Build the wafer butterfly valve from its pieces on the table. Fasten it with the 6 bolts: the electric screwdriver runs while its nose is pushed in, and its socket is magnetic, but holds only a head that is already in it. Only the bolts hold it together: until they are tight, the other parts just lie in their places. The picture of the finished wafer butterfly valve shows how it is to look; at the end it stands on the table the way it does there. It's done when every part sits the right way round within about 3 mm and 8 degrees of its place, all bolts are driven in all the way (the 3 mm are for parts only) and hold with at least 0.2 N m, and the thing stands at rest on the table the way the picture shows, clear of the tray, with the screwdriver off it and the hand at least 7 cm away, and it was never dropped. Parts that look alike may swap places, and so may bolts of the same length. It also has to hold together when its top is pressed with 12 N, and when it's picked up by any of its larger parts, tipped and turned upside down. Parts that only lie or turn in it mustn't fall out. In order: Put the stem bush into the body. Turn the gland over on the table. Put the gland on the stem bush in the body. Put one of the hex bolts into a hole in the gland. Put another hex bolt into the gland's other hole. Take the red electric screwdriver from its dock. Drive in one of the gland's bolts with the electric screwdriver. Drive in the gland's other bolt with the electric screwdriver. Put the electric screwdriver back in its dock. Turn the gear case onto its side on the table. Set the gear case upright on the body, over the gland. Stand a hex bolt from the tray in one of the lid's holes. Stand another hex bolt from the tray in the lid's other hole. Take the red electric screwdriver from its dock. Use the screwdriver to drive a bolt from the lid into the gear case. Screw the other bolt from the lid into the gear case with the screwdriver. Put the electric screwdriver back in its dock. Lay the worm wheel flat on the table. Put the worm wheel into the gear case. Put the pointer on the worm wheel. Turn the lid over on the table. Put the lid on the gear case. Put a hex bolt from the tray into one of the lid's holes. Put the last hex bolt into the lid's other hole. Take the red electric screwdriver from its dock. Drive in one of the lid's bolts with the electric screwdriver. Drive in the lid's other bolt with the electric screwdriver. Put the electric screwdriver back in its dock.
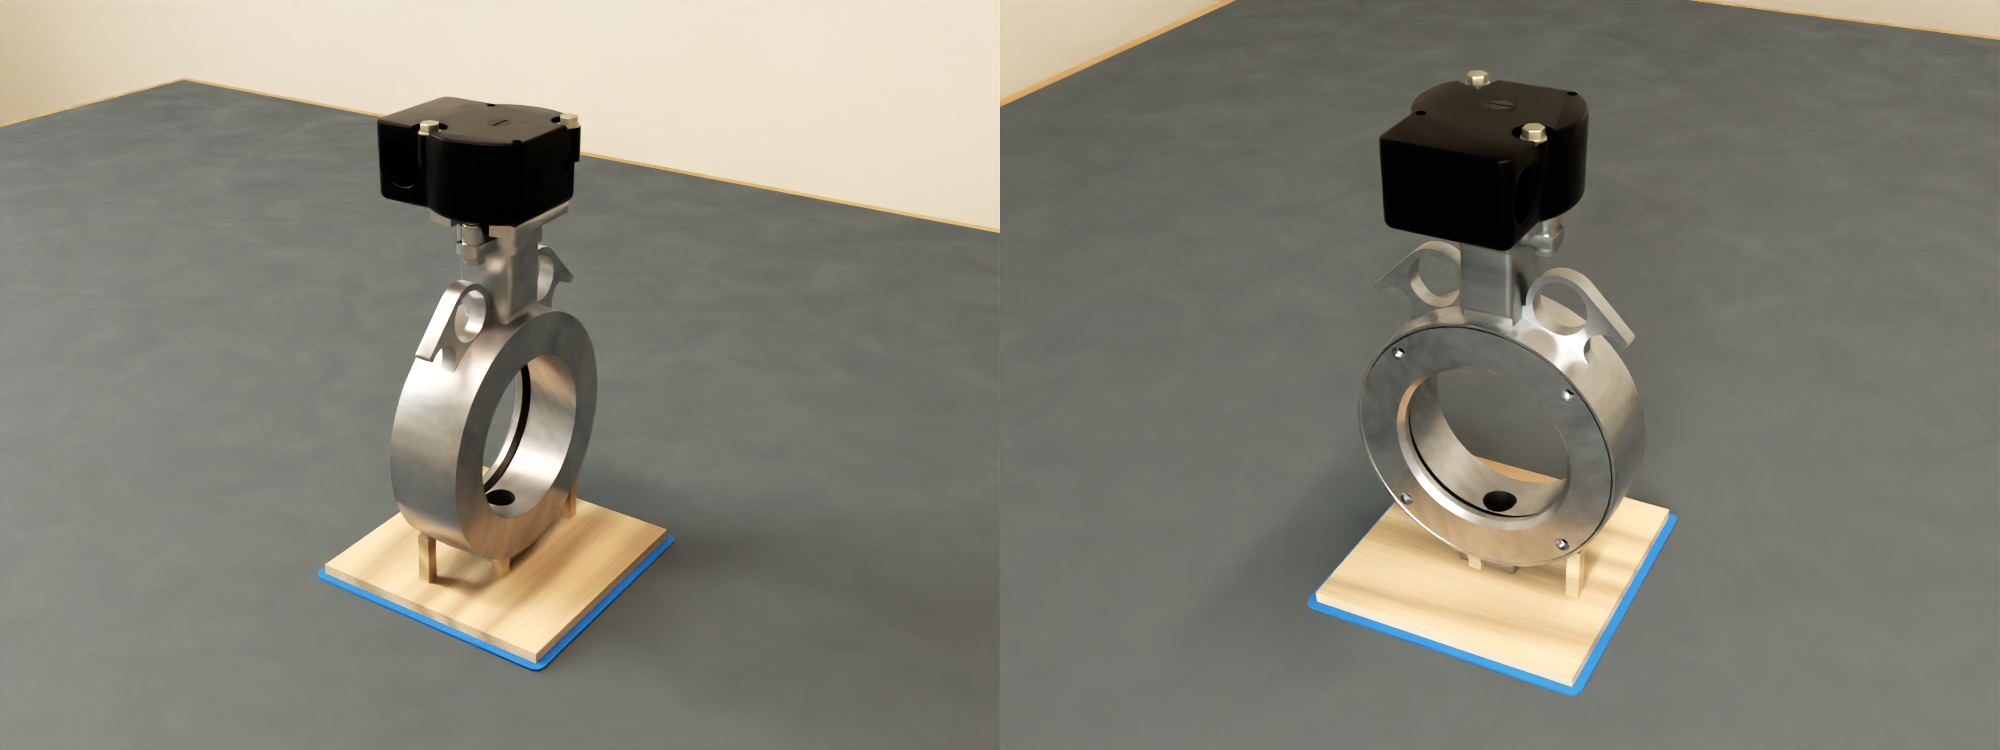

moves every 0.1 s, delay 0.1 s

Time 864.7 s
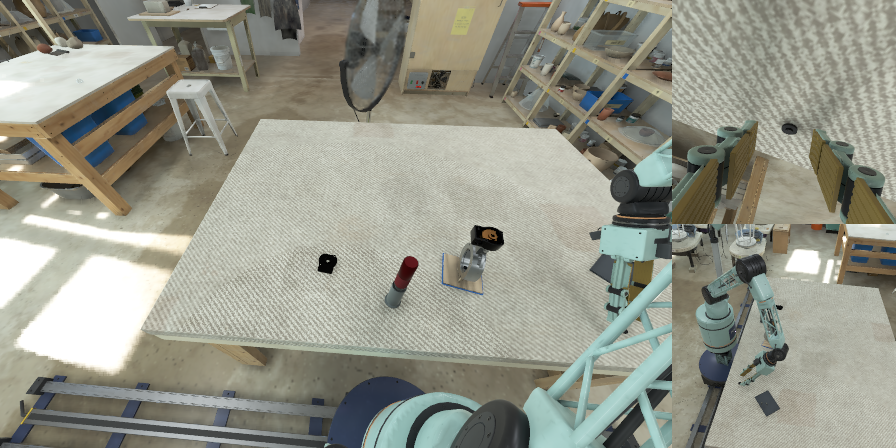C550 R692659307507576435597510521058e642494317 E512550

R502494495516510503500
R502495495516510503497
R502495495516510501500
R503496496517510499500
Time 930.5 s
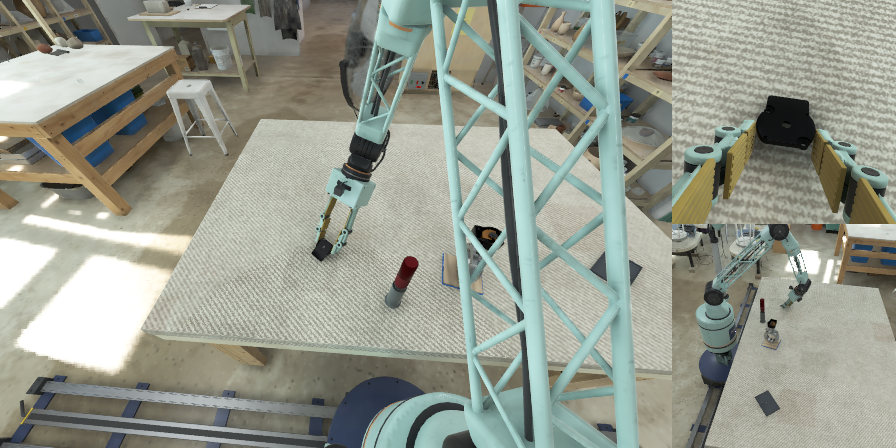C550 R491663369467588465427500568061e529483346 E512550

R500501500508500492500
R500501499509500491500
R499501499509500491500
R499502499508500491500
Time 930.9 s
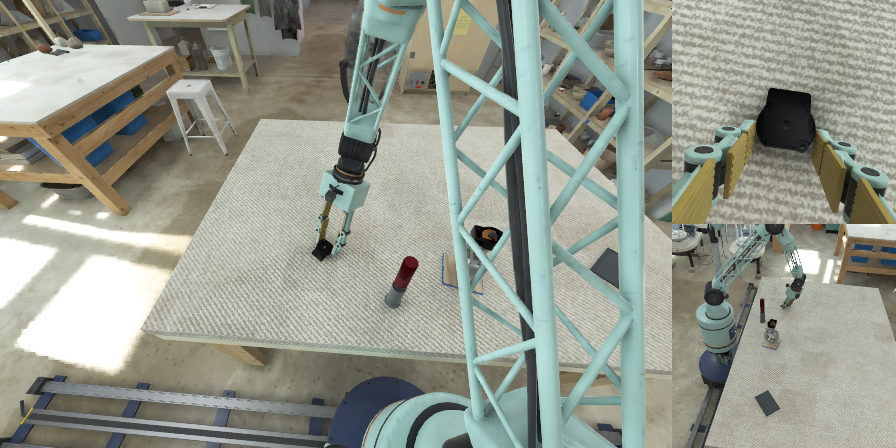C550 R491663369478595476427500568061e523477338 E512550

R500502499508500491500
R499502499508499491500
R499502499509499491500
R499502498509500491500
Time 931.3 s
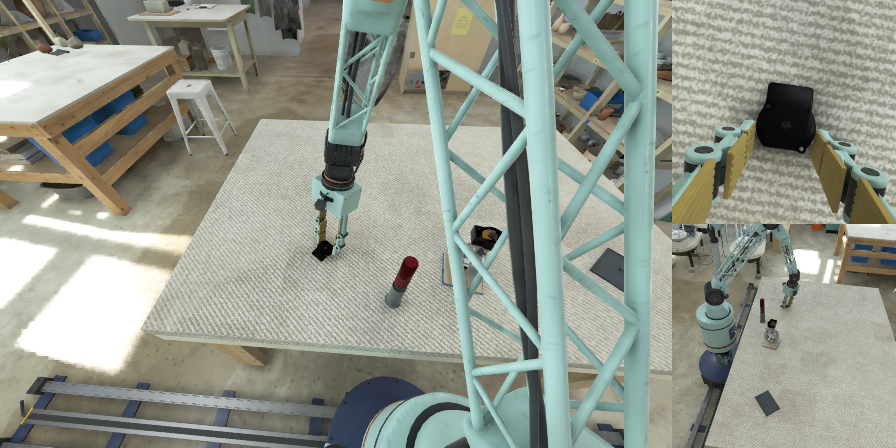C550 R491664369490599489427500568061e516474331 E512550

R499502498508500492500
R498501499505500495500
hold
hold
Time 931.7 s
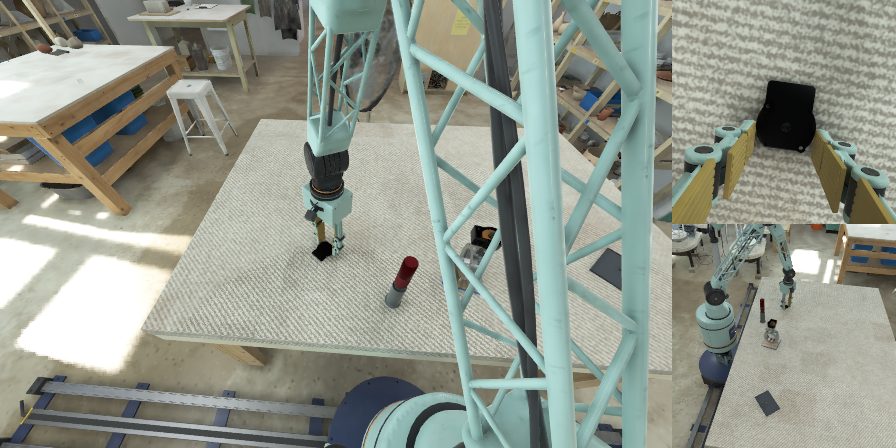C550 R491664368500600500427500568061e510471325 E512550

hold
hold
hold
R500501499500500499515
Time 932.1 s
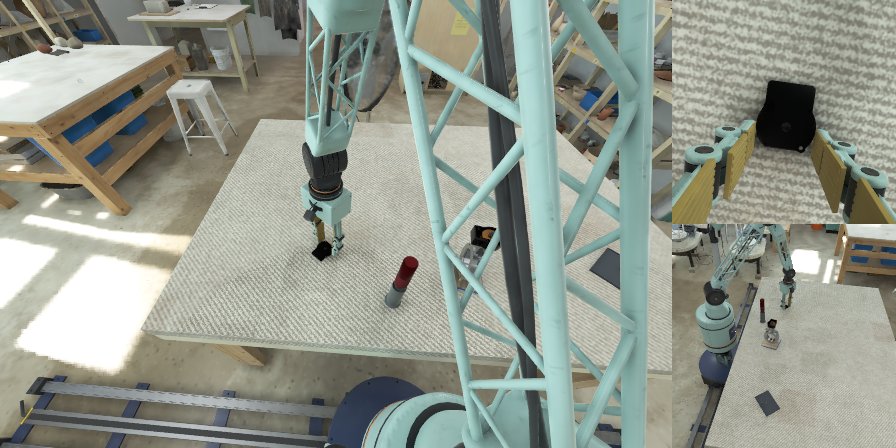C550 R490664368500600500427500568061e509471325 E512550

R500501499500500499514
R501501500500500500500
R501501500
hold
